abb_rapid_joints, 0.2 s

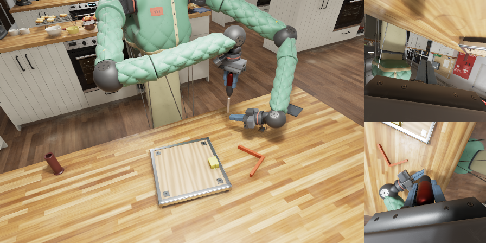R joints 73 17 -80 108 -105 99 -28, 637 132 306, -1 0 -100, -89 -45 1, 32. L joints 59 42 -90 82 142 -89 65, 639 158 107, -74 -62 -26, 64 -77 1, 2. Torso joints 815. Base. Camera 1390 -357 821, -74 24 -63, 36 93 -7
T_ROB_R: MoveAbsJ [72.6,16.9,-80.5,107.8,-104.7,98.8,-28.2], vmax, fine, tool0;
T_ROB_R: g_MoveTo 32.2;
T_ROB_L: MoveAbsJ [58.7,41.9,-90.0,81.7,142.1,-88.8,65.2], vmax, fine, tool0;
T_ROB_L: g_MoveTo 1.6;
Set_torso [814.8];
Set_base [0.0,0.0,0.0];

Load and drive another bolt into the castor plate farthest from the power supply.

T_ROB_R: MoveAbsJ [72.1,16.5,-81.1,107.6,-105.8,98.2,-28.0], vmax, fine, tool0;
T_ROB_R: g_MoveTo 0.3;
T_ROB_L: MoveAbsJ [58.6,41.7,-89.9,81.7,142.2,-88.6,65.5], vmax, fine, tool0;
T_ROB_L: g_MoveTo 0.0;
